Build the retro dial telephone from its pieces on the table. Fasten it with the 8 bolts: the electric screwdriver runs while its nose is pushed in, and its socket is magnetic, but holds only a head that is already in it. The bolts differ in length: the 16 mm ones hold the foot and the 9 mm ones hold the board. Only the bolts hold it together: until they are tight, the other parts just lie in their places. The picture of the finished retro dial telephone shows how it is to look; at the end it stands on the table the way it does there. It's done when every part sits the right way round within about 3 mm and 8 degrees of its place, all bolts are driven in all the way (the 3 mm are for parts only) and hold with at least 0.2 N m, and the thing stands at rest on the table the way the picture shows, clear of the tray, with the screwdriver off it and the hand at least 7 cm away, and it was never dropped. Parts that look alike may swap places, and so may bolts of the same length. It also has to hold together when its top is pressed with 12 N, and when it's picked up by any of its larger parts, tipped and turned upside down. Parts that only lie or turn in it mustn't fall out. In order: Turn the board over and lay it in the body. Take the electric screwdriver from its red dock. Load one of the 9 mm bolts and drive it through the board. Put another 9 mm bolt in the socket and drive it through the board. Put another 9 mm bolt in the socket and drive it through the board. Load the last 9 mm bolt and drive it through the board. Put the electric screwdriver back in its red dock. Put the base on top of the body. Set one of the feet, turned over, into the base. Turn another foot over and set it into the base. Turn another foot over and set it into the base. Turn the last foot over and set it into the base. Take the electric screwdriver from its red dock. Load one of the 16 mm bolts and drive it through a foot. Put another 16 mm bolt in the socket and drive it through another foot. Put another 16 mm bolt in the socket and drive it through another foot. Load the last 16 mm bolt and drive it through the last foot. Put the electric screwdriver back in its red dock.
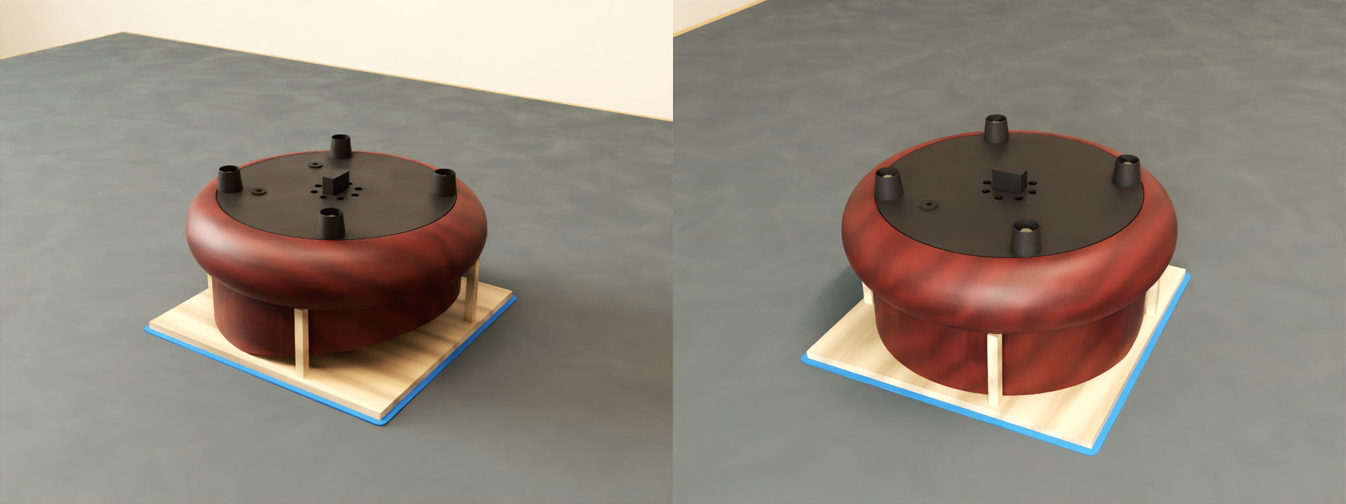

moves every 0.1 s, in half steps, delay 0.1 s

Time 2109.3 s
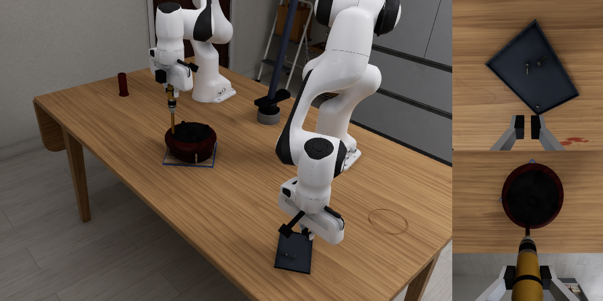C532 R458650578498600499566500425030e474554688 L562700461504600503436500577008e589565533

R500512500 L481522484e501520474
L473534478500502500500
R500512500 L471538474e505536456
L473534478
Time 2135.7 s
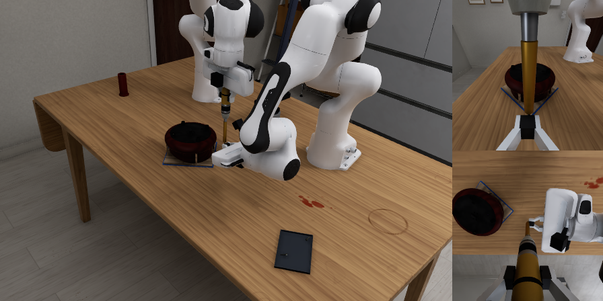C532 R505639547498600499566500425029e479568663 L505681546435519574575500566000e579563541

L517494480
L517494480
L517494482
L512498489
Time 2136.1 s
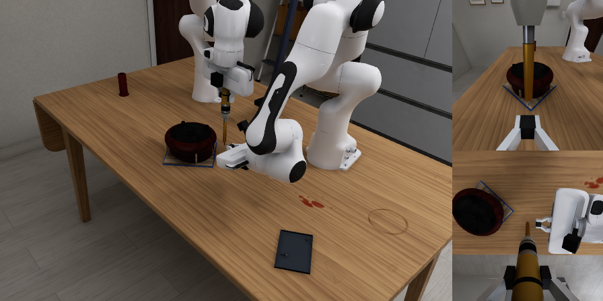C532 R504639547498600499566501425029e479568663 L509679542435519574575500566000e581562541

hold
L500500500
hold
hold
hold
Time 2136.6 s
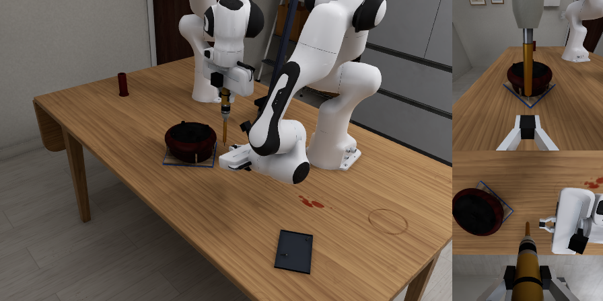C532 R505639547498600499566501425029e479568663 L510679540435519574575500566000e582562540

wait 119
R498498504 L500500497498500501500
R492496523 L506502481490502503500
R484492545 L511506462479504508500
R476484568 L517506442458508517500
R472480586 L518506434441514524514
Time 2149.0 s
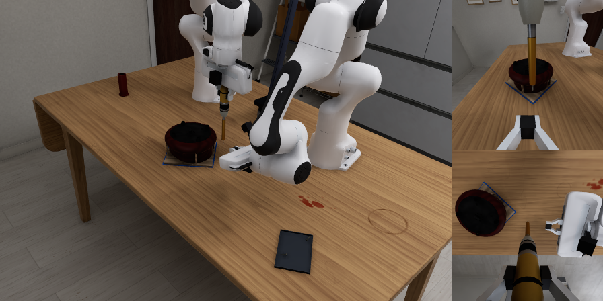C532 R503639552498600498566500425029e479565668 L511680536436523573576508564000e583562540

R468478594500500500500 L522504429430520527509
R466484595 L523508428429524526500
R466490595 L524508425428528524500
R466496595500500500500 L521508424428532524500
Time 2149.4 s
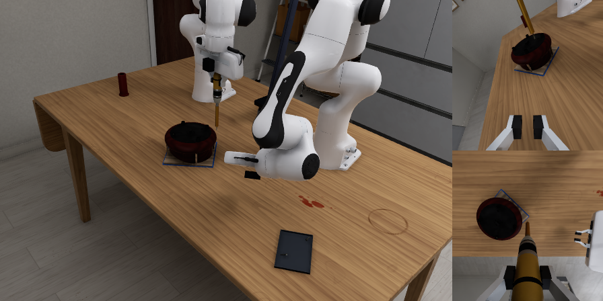C532 R497635571498600498566500425029e482554687 L516681522439543566578548541010e585560544

R465508591 L521508424428536521500
R470520580 L523508423430538517500
R479530558 L523510423432542516500
R488532534 L523510423432546513500
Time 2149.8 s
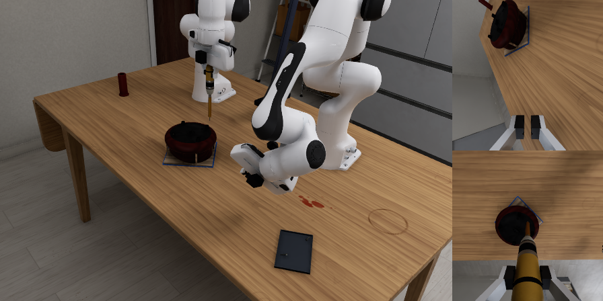C532 R490637589498600497566499425029e488550705 L520683506445564554571569489008e586558546

R496530515 L524512425436548511500
R499526506 L523512423438550507500
R500514500 L525514424440554503500
R500504500 L524516425441558502500
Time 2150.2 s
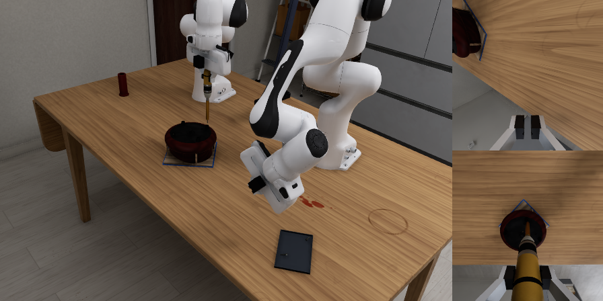C532 R488644594498600497566500425029e489550707 L525685489455581537551557436008e586559545

L524520425443558498500
L522522426445558494500
L521524427448560491500
L520530430454556489500
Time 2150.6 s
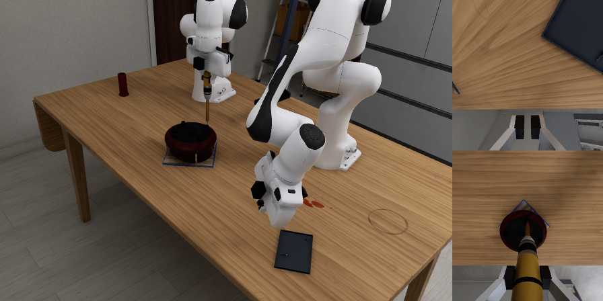C532 R488644594498600498566500425029e489550707 L530688473467593517515523404008e585561541

L519538436470538493500
L518544444485518496500
L514542462
L505534484499500498500
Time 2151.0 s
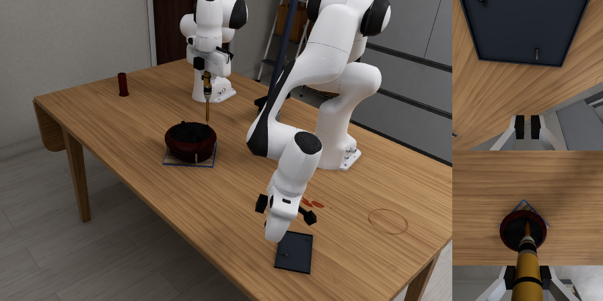C532 R488644594498600498566500425029e489550707 L534695459475597504486500401008e583567533

L502520496
L500510500
hold
hold
